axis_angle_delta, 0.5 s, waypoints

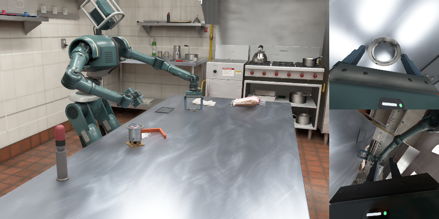R 358 -114 180, -2 100 -1, -65 -1 76, 29. L 585 324 20, 7 -16 -99, -90 -43 1, 103. Base. Camera 1110 -1877 553, -31 92 -24, 95 32 1

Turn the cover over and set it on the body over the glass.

left position: 0.1 -0.1 -0.1; rotation: 0.75 -0.17 -0.64 0.1; gripper: 9.6
